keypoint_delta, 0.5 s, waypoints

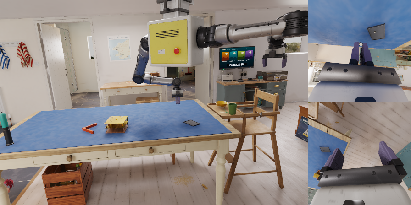R 730 134 1243, 13 98 12, 68 0 -74, 94. L 174 440 1593, -3 88 -47, 100 0 -6, 8. Base. Camera 587, -1 26 97, 100 5 0

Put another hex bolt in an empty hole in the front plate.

R500500500500500499500500499 L500500500492500501508500500 B524473680
